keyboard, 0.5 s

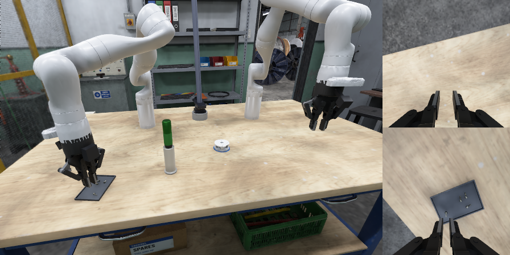R -314 346 428, -1 100 1, 44 0 90, 11. L 433 244 567, 0 100 0, -100 0 8, 24. Camera 415, -1 40 92, 100 2 0

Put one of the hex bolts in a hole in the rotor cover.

R> a7 f34 w3 q1
